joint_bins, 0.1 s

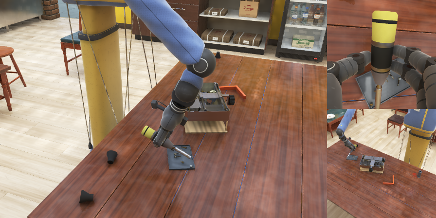R joints 81 63 -126 69 -69 25 5, 530 -732 99, -40 19 -90, 6 98 18, 31, tips 0 -27 176, 15 27 178, -15 26 178. Torso joints 929. Base. Camera 869 -1639 757, -30 82 -48, 94 35 1

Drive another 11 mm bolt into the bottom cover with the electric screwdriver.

126 127 128 124 130 132 122 27 128 128 128 128 128 128 128 128 128 128 128 128 128
